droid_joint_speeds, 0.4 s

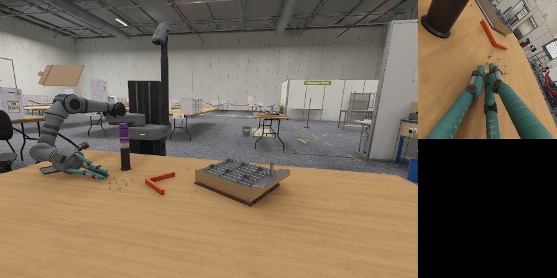R joints 17 -10 74 81 49 94 -94, 625 189 779, 1 97 -26, -1 26 97, 14. Torso joints 632. Base. Camera 1300 749 1086, -96 -18 -19, -19 98 2

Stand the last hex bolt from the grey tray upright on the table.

[0.02, 0.00, -0.01, 0.00, -0.03, 0.01, 0.00, 0.89, 0.000, 0.000, 0.000, 0.000]
